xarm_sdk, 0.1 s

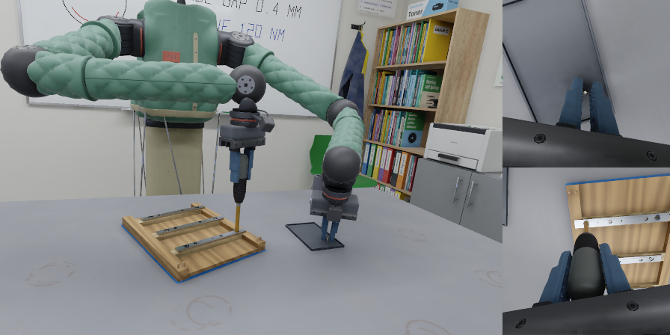R 778 69 172, 0 0 -100, 50 -87 0, 31. L 820 305 18, -22 12 -97, 48 88 -1, 10. Camera 1452 -152 362, -91 33 -23, 33 94 7
right.set_servo_cartesian([777.7, 68.5, 172.0, 180.0, -0.1, 30.0])
right.set_gripper_position(240)
left.set_servo_cartesian([820.2, 305.3, 17.5, -179.6, -14.5, 151.1])
left.set_gripper_position(79)

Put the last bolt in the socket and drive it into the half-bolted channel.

right.set_servo_cartesian([777.9, 68.9, 167.2, 180.1, -0.5, 29.9])
right.set_gripper_position(0)
left.set_servo_cartesian([822.8, 304.5, 30.7, -179.2, -11.1, 148.5])
